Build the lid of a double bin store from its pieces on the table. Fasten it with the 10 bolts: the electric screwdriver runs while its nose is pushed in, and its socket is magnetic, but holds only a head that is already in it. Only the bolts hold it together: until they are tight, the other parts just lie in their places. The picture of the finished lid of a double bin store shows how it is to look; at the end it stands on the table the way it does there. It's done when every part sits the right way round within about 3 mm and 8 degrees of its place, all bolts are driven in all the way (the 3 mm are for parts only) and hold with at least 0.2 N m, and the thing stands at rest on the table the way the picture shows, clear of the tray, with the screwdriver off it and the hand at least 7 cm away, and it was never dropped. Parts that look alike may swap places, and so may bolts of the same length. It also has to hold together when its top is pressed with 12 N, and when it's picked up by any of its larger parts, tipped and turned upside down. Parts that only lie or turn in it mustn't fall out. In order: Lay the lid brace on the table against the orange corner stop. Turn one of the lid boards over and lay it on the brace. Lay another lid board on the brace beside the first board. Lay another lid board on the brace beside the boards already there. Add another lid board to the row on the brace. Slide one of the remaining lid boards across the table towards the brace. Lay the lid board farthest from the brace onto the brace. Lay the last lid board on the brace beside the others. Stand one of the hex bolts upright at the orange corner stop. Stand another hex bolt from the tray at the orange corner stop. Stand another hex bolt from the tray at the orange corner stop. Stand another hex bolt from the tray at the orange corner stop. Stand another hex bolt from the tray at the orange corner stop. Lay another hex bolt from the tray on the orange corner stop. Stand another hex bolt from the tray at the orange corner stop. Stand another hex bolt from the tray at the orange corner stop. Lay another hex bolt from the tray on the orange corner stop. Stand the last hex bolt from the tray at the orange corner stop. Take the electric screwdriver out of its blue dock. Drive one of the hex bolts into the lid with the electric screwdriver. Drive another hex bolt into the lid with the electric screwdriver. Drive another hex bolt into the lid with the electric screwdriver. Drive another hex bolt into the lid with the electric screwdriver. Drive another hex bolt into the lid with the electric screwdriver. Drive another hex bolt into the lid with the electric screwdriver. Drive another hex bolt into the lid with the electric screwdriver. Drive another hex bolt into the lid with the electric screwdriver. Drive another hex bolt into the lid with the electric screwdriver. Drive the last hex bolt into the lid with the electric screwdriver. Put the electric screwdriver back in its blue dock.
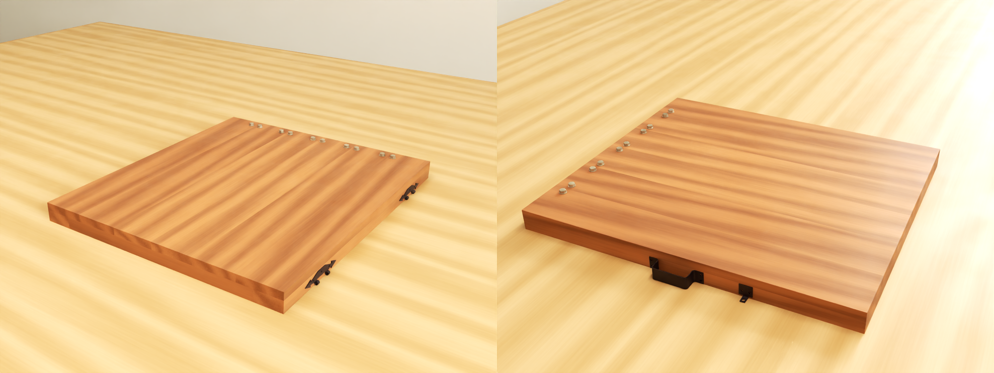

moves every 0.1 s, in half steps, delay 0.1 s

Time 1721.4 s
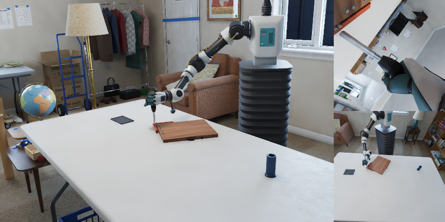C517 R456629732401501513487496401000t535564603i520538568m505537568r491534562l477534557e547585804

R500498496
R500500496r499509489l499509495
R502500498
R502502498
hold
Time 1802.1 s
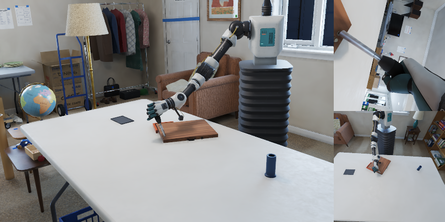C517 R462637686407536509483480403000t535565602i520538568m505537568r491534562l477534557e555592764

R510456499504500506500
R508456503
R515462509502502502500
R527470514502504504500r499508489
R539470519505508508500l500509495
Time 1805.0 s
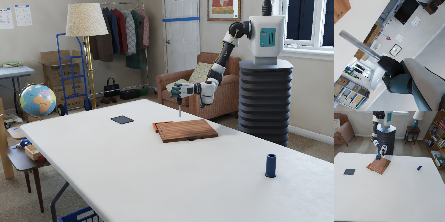C517 R498609701407500538462496407000t535565602i520538568m506537568r490534562l477534557e572607779

B527517535
Rm500509489 B533521544
Ri501508489 B539525551
B543528557
B545530561
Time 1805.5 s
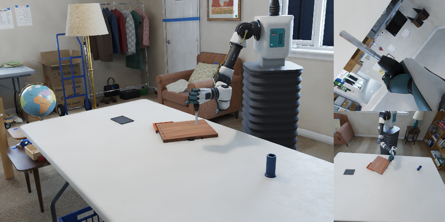C517 R523609655402500522478496402000t535565601i520538568m506537568r490534562l477534556e583607746

B548532564
Rt499504498m499509489 B548532564
Rr500509489 B546531562
B543528558
R500494504498500498500 B539525552
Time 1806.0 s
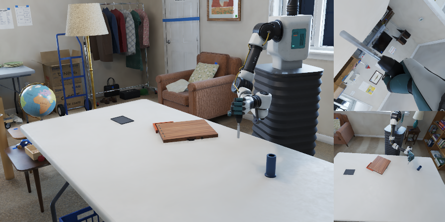C517 R574609598400499497503497400000t535565602i520538568m505537568r491534562l477534556e607607705

B534521544
B527517535
B520512526
B511507515
Rm500509489
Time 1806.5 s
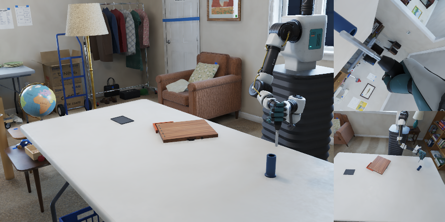C517 R598609580401500487513496401000t535565602i520538568m505537568r491534562l477534556e622607686

hold
Rl500509496
Ri502508489
hold
hold
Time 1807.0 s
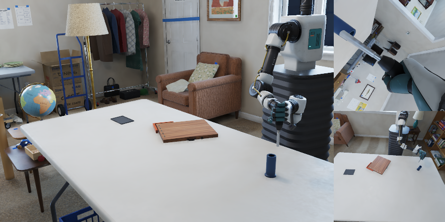C517 R597609580401500487513496401000t535565602i520538568m505537568r491534562l477534557e622607686

hold
Rt499504498
hold
hold
Rm501509489
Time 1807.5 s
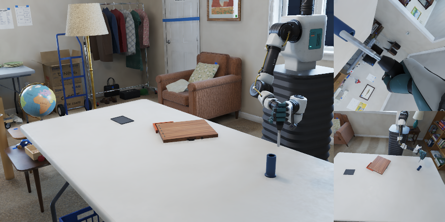C517 R597609580401500487513496401000t535565602i520538568m506537568r491534562l477534557e622607686

Ri501508489
Rt499504497l499509496
hold
Rr499508489
Rm500509489
hold
hold
hold
Rm499509489
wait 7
Rl500509495
hold
Rm500509489
hold
hold
hold
hold
Ri501509489
hold
hold
hold
Rm501509489
hold
Rl500509496
hold
hold
hold
Rm500508489
hold
hold
Rm499509489
Rl499509496
hold
hold
Rr500509489
hold
Ri501508489
hold
Rt498503498
hold
Rm500508489
hold
hold
hold
hold
Rm501509489l500509495
Rt499503498
hold
hold
hold
hold
Rm500508489
hold
hold
hold
Rm499509489
Rr499508489
Ri502508489
hold
hold
hold
Rl500509496
hold
hold
Ri501508489
Rm500508489
Rt499504497
Rl499509496
hold
hold
hold
hold
Rm501509489
hold
Rt500503498
hold
hold
hold
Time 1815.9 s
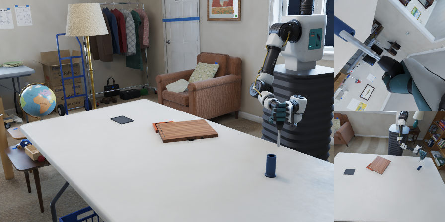C517 R597609580401500487513496401000t535565602i520538568m505537568r490534562l477534556e622607686

Rm500508489
Rt499503499
hold
hold
Rm499509489l500509495
hold
hold
Rt498504498
hold
hold
Rr500509489
Rt499504497
hold
Rm500508489
hold
hold
Rl500509496
hold
hold
hold
hold
hold
Rm501509489
Ri501508488
hold
Rl499509496
hold
hold
Rm500508489
hold
Rr499508489
Rm499509489
hold
hold
Ri501508489
hold
hold
hold
hold
hold
hold
Rm500508489
Rl500509495
hold
hold
hold
hold
Rm501509489
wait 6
Rm500508489
Rl500509496
hold
Rm499509489r500509489
hold
hold
hold
hold
hold
Rl499509496
hold
hold
hold
Rm500508489
hold
hold
hold
hold
Rt498503497
Rm501509489
Ri502508489
Rt499503498
hold
Rr499508489
Rl500509495
Rm500508489
Rt499503499
hold
Ri501508489m499509489
hold
hold
hold
hold
hold
Rl500509496
R498496496
R489494485
R480494473
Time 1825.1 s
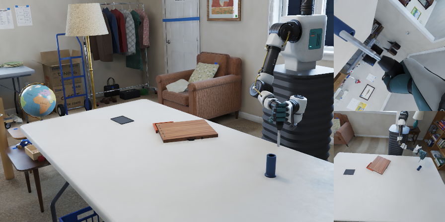C517 R597609579401500487513496401000t535565602i520538568m505537568r490534562l477534557e622606685

R474494464
R469496462m500508489
R469498460
R472502466t499504497
R476510470
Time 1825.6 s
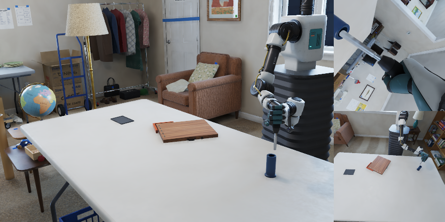C517 R590609570401500487513496401000t535565602i520538568m505537568r490534562l477534557e621603677

R480522477l499509496
R489536489
R498544498502498498500
R502548504i501509489m501509489
R502544502
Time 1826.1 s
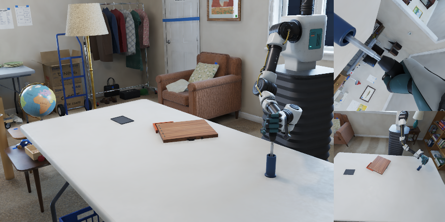C517 R586618566401500487513496401000t535565601i520538568m505537568r490534562l477534557e624602673

R502544502
R502542502r500509489
R502540504
R502530504t499503498
R500522504m500508489
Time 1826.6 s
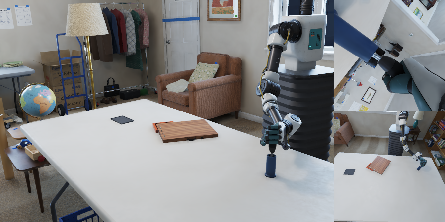C517 R586630566401500487513496401000t535566601i520538568m506537568r491534562l477534557e627602671

R500512502
hold
hold
Rt499503499
Rm499509489
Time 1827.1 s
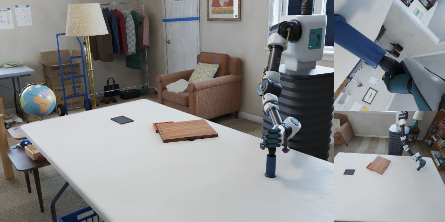C517 R586632566401501487513496401000t535565601i520538568m506537568r491534562l477534557e628602670

hold
Rl500509495
hold
R502500504
R502496504t499504497
R504492506
Ri501508489m500508489
R506494506
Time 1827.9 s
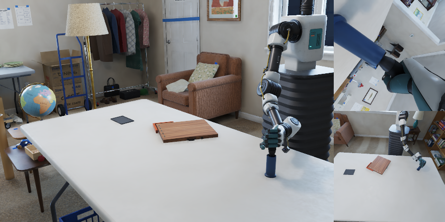C517 R586632566401501486513497401000t535565602i520538568m505537568r491534562l477534556e628603671

R504496504r499508489
R502500504
R500502502
R500504502500500500500m501509489
hold
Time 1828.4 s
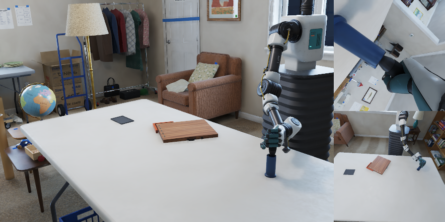C517 R587632566401501487513496401000t535565602i520538568m505537568r490534562l477534556e628602671

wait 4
Rl500509496
hold
Rm500508489
R500498502
R500494500
R498492498
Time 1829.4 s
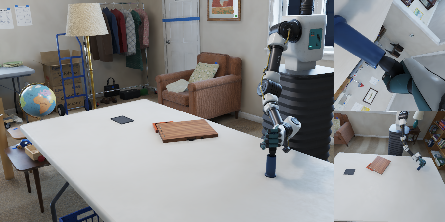C517 R587632566401502486514497401000t535565602i520538568m506537568r490534562l477534557e628602671

R496494496
R496496496
R500496498r500509489
R502498502i502508489
hold
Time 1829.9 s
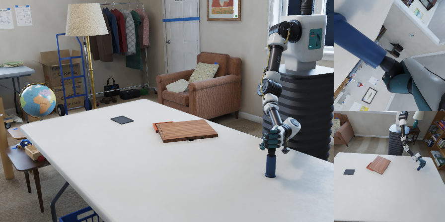C517 R586632565401500487513497401000t535565602i520538568m506537568r491534562l477534557e628602669

Rm499509489
R500496502l499509496
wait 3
Rt499504498i501508489
hold
hold
R502498502m500508489
R502502502
R502502502l500509495
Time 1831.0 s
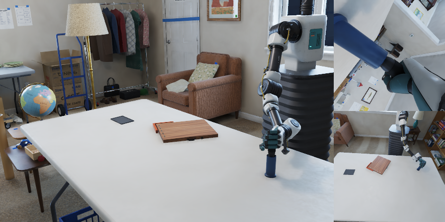C517 R586633565401500487513496401000t535565602i520538568m505537568r491534562l477534557e628602669

R502502502
R502502502
R502496502
hold
hold
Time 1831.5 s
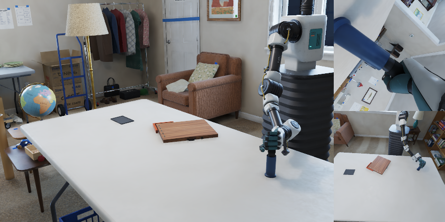C517 R586634565401500486514497401000t535565602i520538568m505537568r491534562l477534556e629602669

Rm501509489
hold
hold
Rr499508489
hold
hold
Rm500508489
hold
hold
hold
Rm499509489l499509496
hold
Ri501508489
Rl500509496
hold
hold
hold
Rt498504497
hold
Rm500508489
hold
hold
hold
hold
Rr500509489
Rm501509489
hold
Rt499503498
hold
hold
hold
Ri501508488
Rm500508489
hold
hold
hold
hold
Rm499508489
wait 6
Rt499500500i500501498m500501498r500501499l501501499
Rt500498503i500499503m500501500
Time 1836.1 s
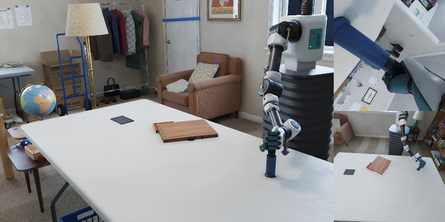C517 R586634565401500486514497401000t535565602i520538568m505537568r491534562l477534557e629602669

Rt499485513i500498523m500501513r500499504l501501500
Rt494463523i502520550m500517540r499504527l502499512
Rt486439519i504557554m499550553r497530553l499514540
Rt483443509i505567534m499559542r496560554l495548549
Rt488462500i499547507m499547518r498570531l493566533
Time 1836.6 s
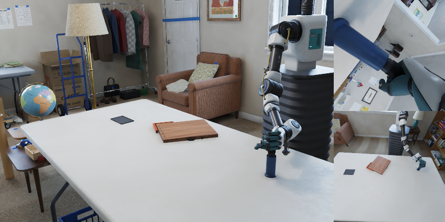C517 R586634565401500487513496401033t527519627i523570626m505564618r489545605l477535585e629602668

R500496504500500502500t492481496i498519497m499528502l494557507
Rt495490498m500515500l500527494
Rr500506498l502511495
Rl502505497
hold
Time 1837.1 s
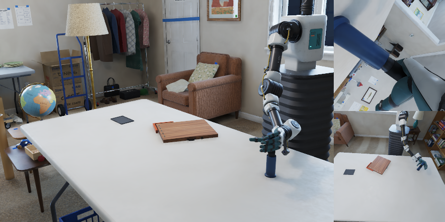C517 R586633565401500487513497401096t515489623i521603625m504606626r488606622l472600605e629602668

R502496502
R512494503
R522492505
R539490507
R553488509
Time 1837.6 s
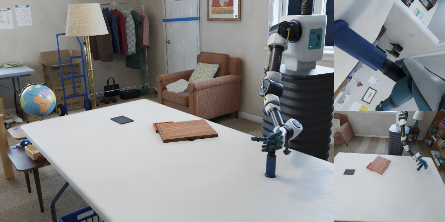C517 R589633566401500487513497401096t515488623i521603625m504606626r488607622l473603603e630603670

R565488512
R569488511
R569488509
R563486506
R554488504
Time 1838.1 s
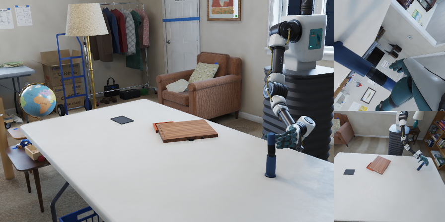C517 R606631568401500487513497401096t515488623i521603625m504606626r488607622l472603603e638606672

R546490505
R538492505
R530494506
R518496505
R508496503
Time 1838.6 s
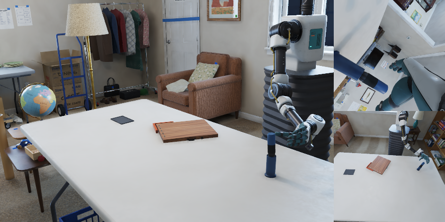C517 R614630569401500487513497401096t515488623i521603625m504606626r488607622l472603603e643607673

hold
hold
hold
hold
hold
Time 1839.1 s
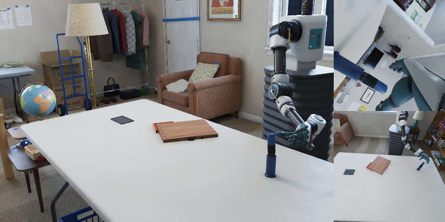C517 R614630569401500487513497401096t515488623i521603625m504606626r488607622l472603603e643607673

hold
hold
hold
hold
hold
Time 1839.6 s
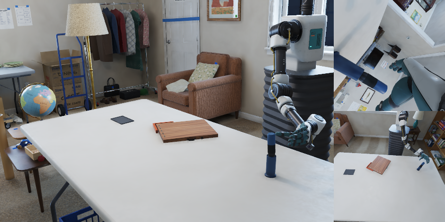C517 R614630569401500487513497401096t515488623i521603625m504606626r488607622l472603603e643607673

done
